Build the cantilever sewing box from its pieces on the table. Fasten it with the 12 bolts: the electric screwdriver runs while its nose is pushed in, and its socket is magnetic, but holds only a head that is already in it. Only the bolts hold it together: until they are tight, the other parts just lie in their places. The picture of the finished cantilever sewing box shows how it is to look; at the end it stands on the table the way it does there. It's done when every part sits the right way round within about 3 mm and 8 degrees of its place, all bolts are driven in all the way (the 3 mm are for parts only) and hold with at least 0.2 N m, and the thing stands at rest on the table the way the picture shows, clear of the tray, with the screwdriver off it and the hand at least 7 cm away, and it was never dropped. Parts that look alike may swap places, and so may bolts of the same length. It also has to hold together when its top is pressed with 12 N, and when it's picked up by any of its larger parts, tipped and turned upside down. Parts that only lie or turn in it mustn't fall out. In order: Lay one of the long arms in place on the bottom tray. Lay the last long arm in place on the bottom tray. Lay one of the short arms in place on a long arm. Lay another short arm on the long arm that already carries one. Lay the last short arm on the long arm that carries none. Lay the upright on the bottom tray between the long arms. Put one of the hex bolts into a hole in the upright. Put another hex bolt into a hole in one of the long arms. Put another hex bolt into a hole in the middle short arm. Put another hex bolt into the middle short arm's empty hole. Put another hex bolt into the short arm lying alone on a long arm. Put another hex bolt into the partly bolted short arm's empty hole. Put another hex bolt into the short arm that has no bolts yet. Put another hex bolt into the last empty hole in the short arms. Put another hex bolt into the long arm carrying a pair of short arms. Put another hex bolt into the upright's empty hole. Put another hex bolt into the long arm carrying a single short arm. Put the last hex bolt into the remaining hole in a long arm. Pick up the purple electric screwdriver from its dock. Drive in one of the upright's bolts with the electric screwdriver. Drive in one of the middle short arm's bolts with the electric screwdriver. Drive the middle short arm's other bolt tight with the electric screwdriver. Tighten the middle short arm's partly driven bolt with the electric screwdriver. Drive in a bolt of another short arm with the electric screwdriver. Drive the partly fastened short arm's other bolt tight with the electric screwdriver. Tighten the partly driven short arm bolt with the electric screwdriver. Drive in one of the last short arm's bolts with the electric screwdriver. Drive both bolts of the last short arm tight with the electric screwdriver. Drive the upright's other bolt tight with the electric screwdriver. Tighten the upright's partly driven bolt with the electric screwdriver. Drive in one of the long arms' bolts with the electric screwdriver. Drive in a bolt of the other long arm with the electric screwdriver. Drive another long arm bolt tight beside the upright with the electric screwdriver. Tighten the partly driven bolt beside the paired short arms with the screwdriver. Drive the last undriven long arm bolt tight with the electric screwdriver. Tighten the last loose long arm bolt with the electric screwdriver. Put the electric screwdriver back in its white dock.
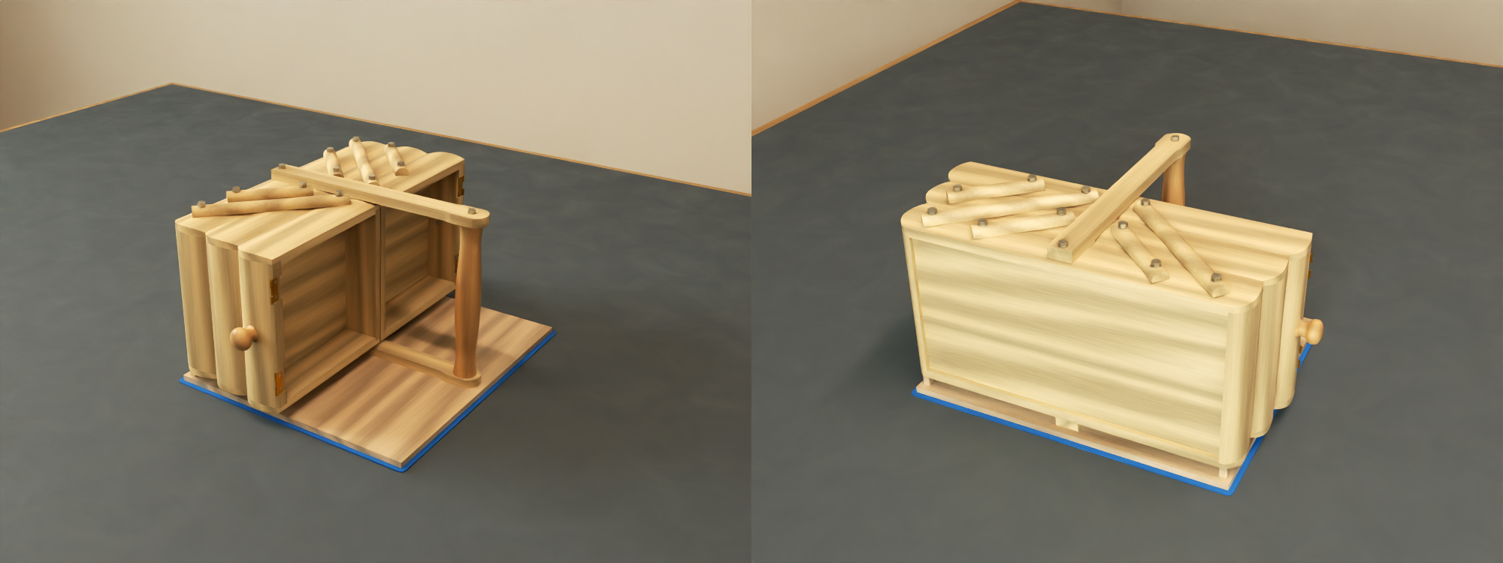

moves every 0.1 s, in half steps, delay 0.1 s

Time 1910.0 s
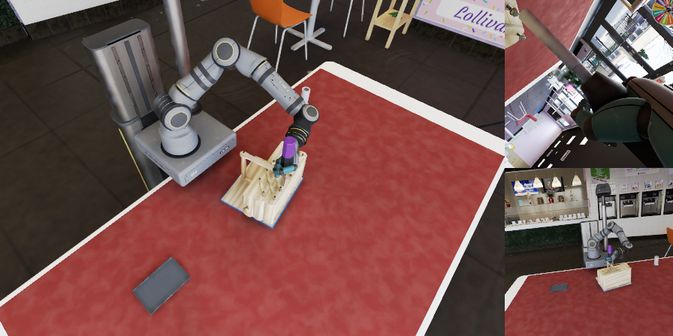C552 R520668380412512454547510412000t531555586i516528562m505528561e488627463

R497504497
R499504498
hold
R499502498
hold
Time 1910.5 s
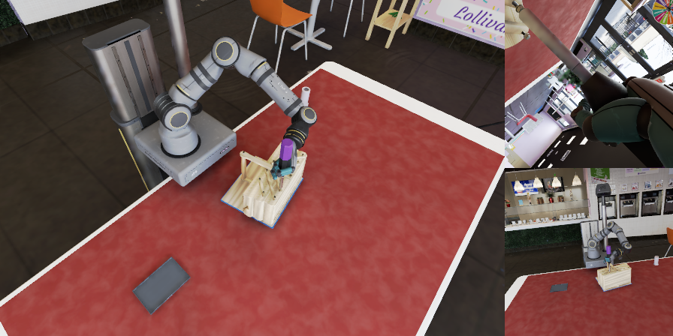C552 R519669379412512454547510412000t531555586i516528562m505527561e488627463

R496502499
Rm499510486
R498500500
hold
hold
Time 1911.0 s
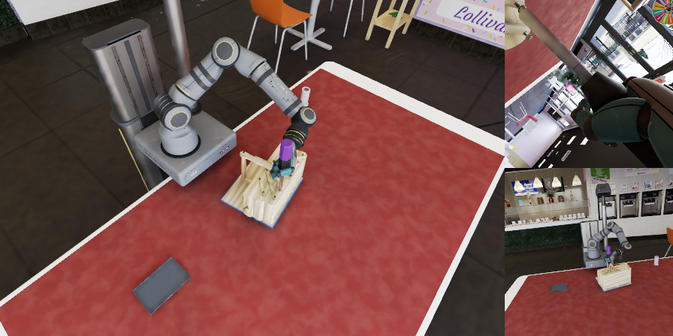C552 R519669379412513454547510412000t531555586i516528562m504527561e488627463

hold
Rt498507495
Rm500510486
hold
hold
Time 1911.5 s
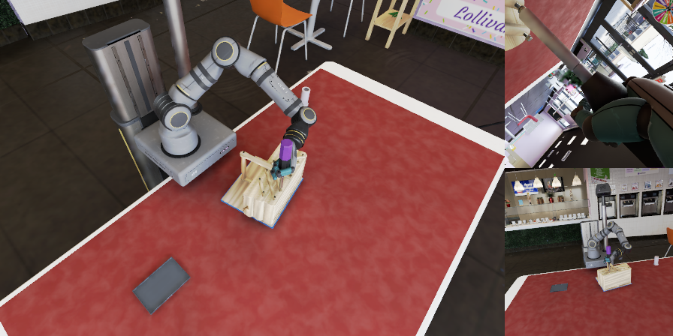C552 R519669379412513454547510412000t531555585i516528562m504527561e488627463

Rm501510486
hold
hold
hold
R499500498
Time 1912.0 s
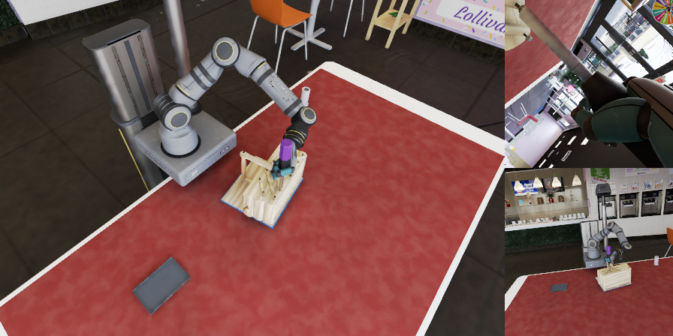C552 R519669379412513454547510412000t531555585i516528562m505527561e488627463

R499502498t497506496
hold
R499502498
Rm500510485
Rt497506497
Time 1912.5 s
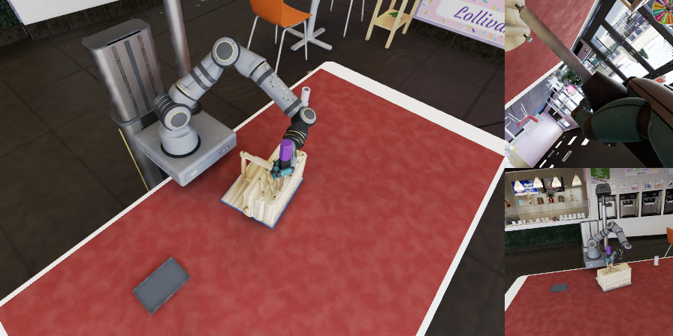C552 R519670379412514454547510412000t531555585i516528562m505527561e488627463

hold
hold
Rm499510486
Ri501508480
hold
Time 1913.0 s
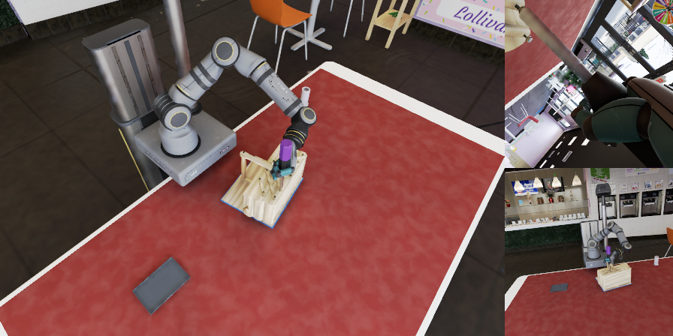C552 R519670379412514454547510412000t531555585i516528562m505527561e488626463

hold
hold
hold
R497504497
Rm501510486
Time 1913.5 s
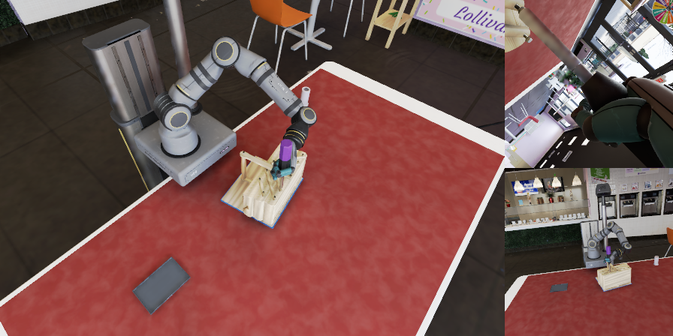C552 R519670379412514454547510412000t531555586i516528562m504528561e488627463

R497506497
hold
R499506498t498506497
hold
hold
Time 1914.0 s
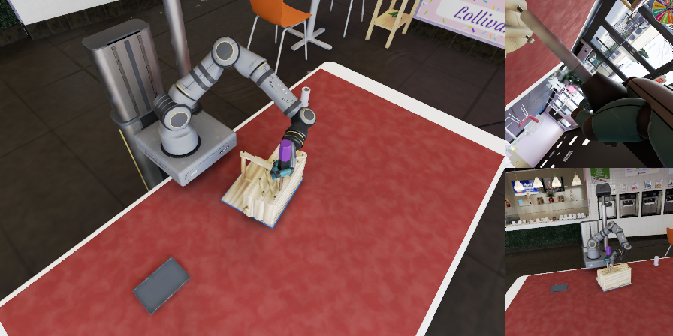C552 R519670379412514455547509412000t531555586i516528562m505527561e488627463

hold
hold
hold
R500500498
R500498498i502508480
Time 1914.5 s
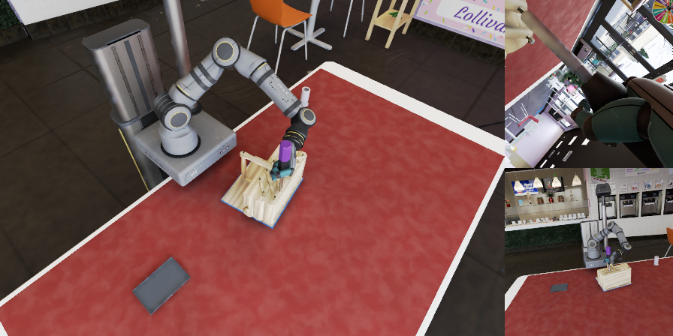C552 R519671379412514455547509412000t531554586i516528562m505527561e488627463

R500498500t498506496
R500498500
hold
Rt497506496
Rm500510486
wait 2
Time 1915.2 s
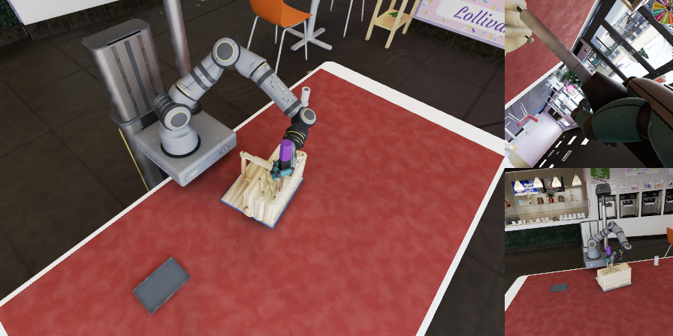C552 R519670379412513454547510412000t531555585i516528562m504527561e488627463

hold
hold
hold
Rm499510486
Rt498506496i502508481
hold
hold
hold
Rm500510486
hold
hold
hold
hold
Rt497505497i501508481m501510486
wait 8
Rm500510486
hold
hold
Rt498506497
hold
hold
hold
hold
hold
hold
Rm499510486
hold
hold
hold
Ri502508481
Rm500510486
hold
hold
Rm501510486
hold
hold
hold
hold
R499502498
R497502497
R497506497
